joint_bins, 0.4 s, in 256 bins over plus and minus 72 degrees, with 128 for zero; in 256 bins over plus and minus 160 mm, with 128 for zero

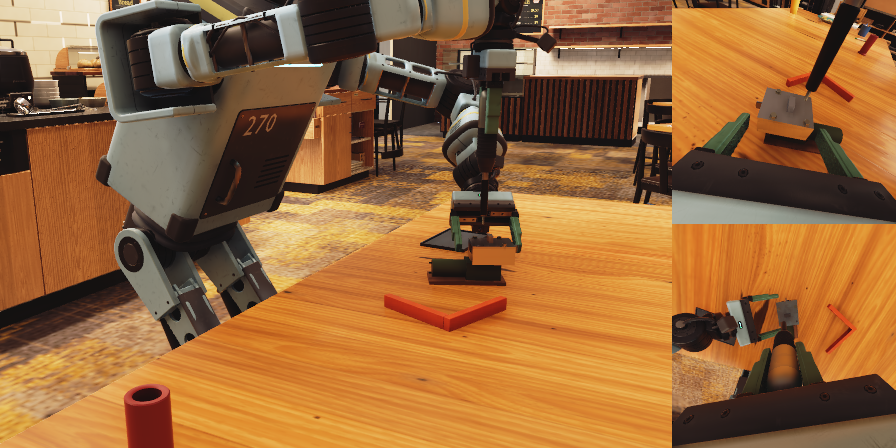R joints 125 7 -83 74 96 -101 37, 531 8 265, -1 -1 -100, 52 -85 0, 32. L joints 103 40 -110 103 23 -5 -129, 533 32 56, 38 -80 -47, -90 -43 0, 92. Torso joints 398. Base. Camera 853 -1081 369, -48 85 -24, 87 49 -1

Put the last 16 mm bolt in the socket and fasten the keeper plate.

125 137 126 135 126 130 125 0 126 126 128 125 128 129 128 111 130 128 128 128
